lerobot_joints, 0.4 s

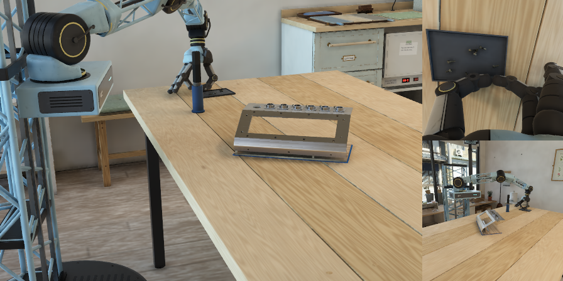R joints -51 76 38 47 -43 83 -119, 449 749 13, -1 -28 -96, -94 -32 10, 0, tips 0 -13 158, 30 111 168, 0 9 160, -30 112 168. Torso joints 465. Camera 409 -1680 579, 3 95 -31, 100 -4 -3
{"j1.pos": -51.2, "j2.pos": 76.2, "j3.pos": 37.7, "j4.pos": 46.6, "j5.pos": -42.5, "j6.pos": 82.6, "j7.pos": -118.9, "grip.pos": 0, "thumb_x.pos": 0.0, "thumb_y.pos": -13.1, "thumb_z.pos": 157.7, "index_x.pos": 30.3, "index_y.pos": 110.9, "index_z.pos": 167.9, "middle_x.pos": 0.0, "middle_y.pos": 9.4, "middle_z.pos": 160.0, "ring_x.pos": -30.3, "ring_y.pos": 111.6, "ring_z.pos": 167.7, "t1.pos": 465.2}

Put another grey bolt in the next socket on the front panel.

{"j1.pos": -51.4, "j2.pos": 76.4, "j3.pos": 37.7, "j4.pos": 46.1, "j5.pos": -42.5, "j6.pos": 82.9, "j7.pos": -119.0, "grip.pos": 0, "thumb_x.pos": 0.0, "thumb_y.pos": -11.4, "thumb_z.pos": 156.8, "index_x.pos": 30.3, "index_y.pos": 111.0, "index_z.pos": 167.7, "middle_x.pos": 0.0, "middle_y.pos": 7.1, "middle_z.pos": 158.7, "ring_x.pos": -30.3, "ring_y.pos": 116.6, "ring_z.pos": 163.2, "t1.pos": 465.2}
